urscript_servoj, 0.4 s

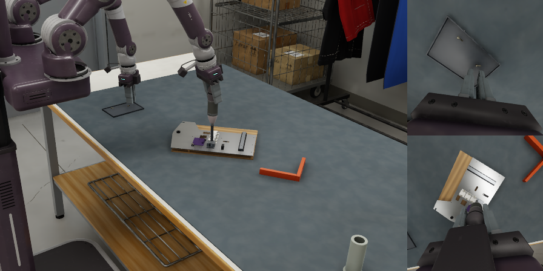R joints 6 42 23 84 -2 17 2, 549 -243 197, 26 -4 -97, -10 -99 1, 36. L joints 7 63 26 73 10 16 -73, 478 232 37, 2 -4 -100, 84 55 -1, 12. Torso joints 808. Base. Camera -430 -1482 845, 54 71 -45, 80 -59 2
servoj([0.1056, 0.7246, 0.4005, 1.4708, -0.0356, 0.2894, 0.0357]) # right
rq_move(158) # right
servoj([0.1302, 1.1032, 0.4613, 1.2733, 0.1662, 0.2843, -1.2792]) # left
rq_move(223) # left
set_torso([0.808])
set_base([0.000, 0.000, 0.0000])

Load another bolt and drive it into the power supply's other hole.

servoj([0.1066, 0.7320, 0.4044, 1.4691, -0.0234, 0.2784, 0.0237]) # right
rq_move(184) # right
servoj([0.1244, 1.0931, 0.4613, 1.2807, 0.1646, 0.2869, -1.2716]) # left
rq_move(231) # left
